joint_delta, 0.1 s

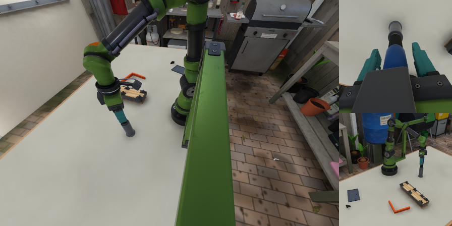R joints -20 0 16 121 -18 66 -18, 258 189 172, 4 3 -100, 59 -81 0, 64. Camera -3 427 540, 14 -60 -78, -97 -23 0

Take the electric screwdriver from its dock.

R499509501491498497504500
